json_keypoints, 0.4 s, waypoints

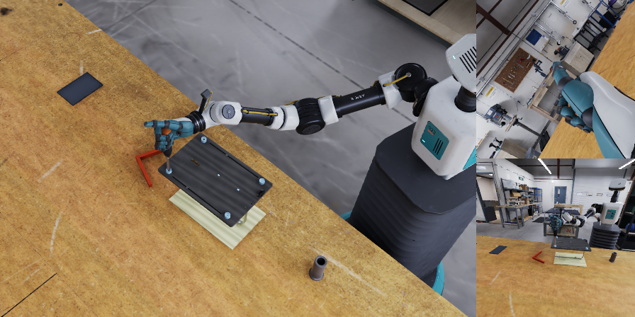R 800 -380 376, 70 70 9, 70 -71 5, 0, tips 56 99 78, 22 31 65, 5 28 62, -11 29 65, -28 37 70. Base. Camera 1193 520 1703, -35 -47 -81, -84 54 5
{"arm": {"points": [715.9, -464.0, 364.8, 793.4, -372.5, 375.5, 807.5, -386.7, 376.4], "thumb": [56.5, 99.3, 78.1], "index": [22.0, 31.5, 64.9], "middle": [4.8, 28.4, 62.3], "ring": [-11.0, 29.4, 65.5], "little": [-27.7, 37.1, 70.0]}, "base": [0.0, 0.0, 0.000]}

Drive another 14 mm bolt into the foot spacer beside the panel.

{"arm": {"points": [707.5, -461.1, 379.6, 786.2, -370.5, 389.8, 800.1, -384.9, 390.7], "thumb": [56.3, 99.3, 78.0], "index": [21.6, 35.0, 61.6], "middle": [4.8, 33.0, 58.1], "ring": [-11.3, 32.1, 61.3], "little": [-27.7, 37.3, 68.1]}, "base": [0.5, -0.5, -0.001]}
